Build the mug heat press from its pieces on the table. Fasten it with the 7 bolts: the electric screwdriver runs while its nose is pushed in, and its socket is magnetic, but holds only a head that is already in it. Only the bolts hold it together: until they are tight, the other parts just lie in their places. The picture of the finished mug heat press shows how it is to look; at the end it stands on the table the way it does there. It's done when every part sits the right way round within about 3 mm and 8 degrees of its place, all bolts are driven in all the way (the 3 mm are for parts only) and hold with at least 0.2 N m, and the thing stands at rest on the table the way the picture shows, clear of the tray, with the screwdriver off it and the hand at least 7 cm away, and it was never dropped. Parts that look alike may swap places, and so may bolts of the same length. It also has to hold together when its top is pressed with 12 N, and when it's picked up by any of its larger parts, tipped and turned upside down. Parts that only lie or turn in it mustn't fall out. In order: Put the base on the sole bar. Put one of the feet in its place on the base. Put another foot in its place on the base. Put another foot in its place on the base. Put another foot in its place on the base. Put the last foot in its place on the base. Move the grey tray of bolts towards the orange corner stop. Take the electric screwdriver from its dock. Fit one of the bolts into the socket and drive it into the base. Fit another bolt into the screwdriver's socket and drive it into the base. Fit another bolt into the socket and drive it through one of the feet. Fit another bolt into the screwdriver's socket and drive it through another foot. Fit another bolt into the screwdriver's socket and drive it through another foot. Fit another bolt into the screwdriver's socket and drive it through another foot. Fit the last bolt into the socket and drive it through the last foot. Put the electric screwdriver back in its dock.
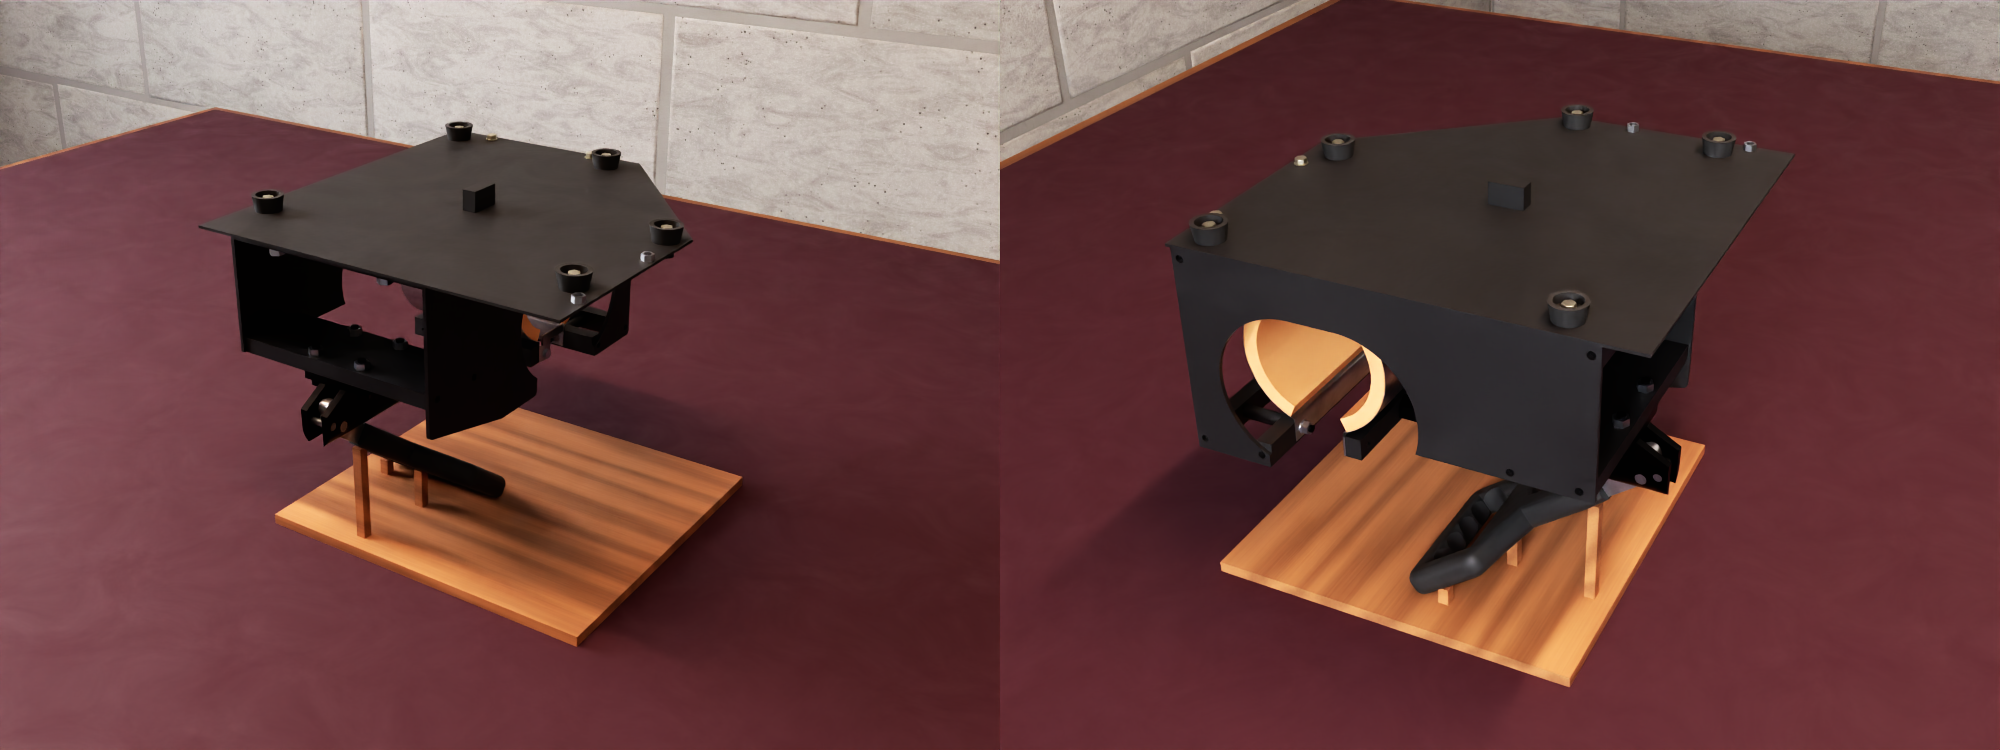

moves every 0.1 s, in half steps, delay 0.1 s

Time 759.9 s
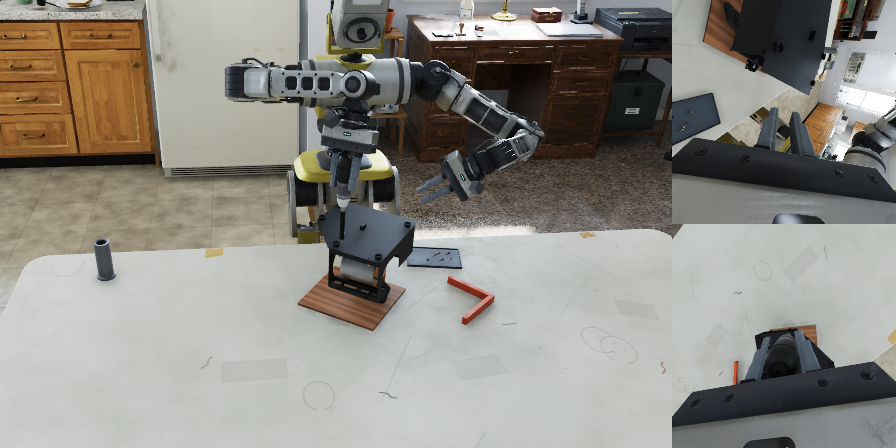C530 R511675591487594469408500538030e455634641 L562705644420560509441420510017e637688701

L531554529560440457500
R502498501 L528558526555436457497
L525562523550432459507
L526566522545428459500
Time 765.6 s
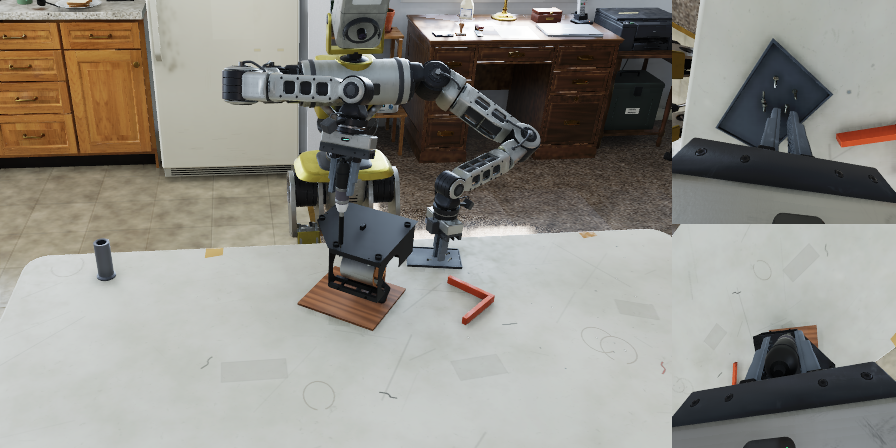C530 R511678591488594469408501538030e454635640 L580760658497600499539500408011e636693705

R500510500 L500508500500502500500
R498508499 L500504500
hold
hold
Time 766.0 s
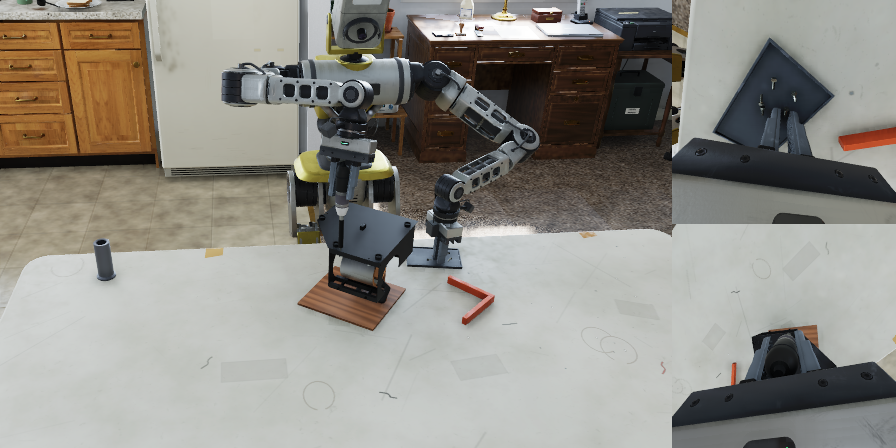C530 R511680592488594469408501538030e453636640 L580761658497600499538500408011e636694705

hold
L500500500500500500489
R500498500500502503500
hold
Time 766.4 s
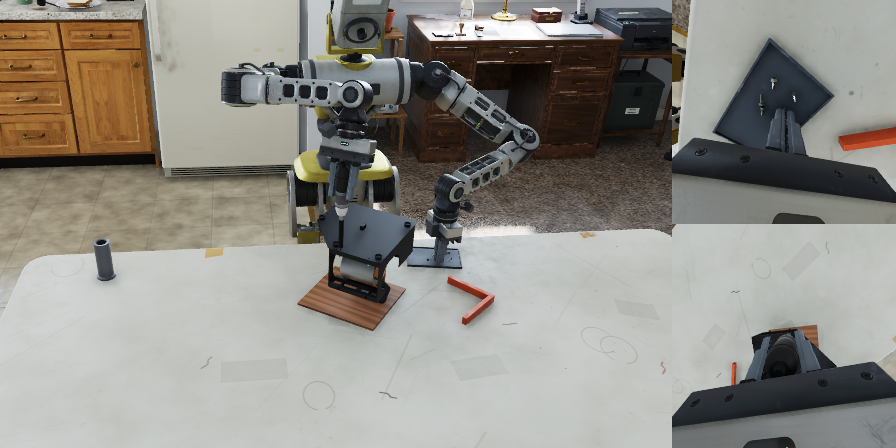C530 R511680592488594469408501538030e453637640 L580761658497600499538500408001e636694705

R500498500499500502500
hold
hold
hold
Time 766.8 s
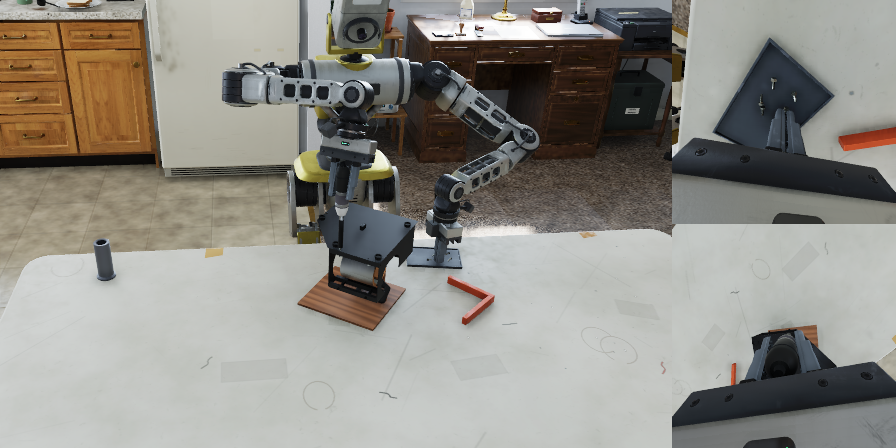C530 R511680592487594469408500539030e453636640 L580761658497600499538500408001e636694705

hold
hold
hold
hold
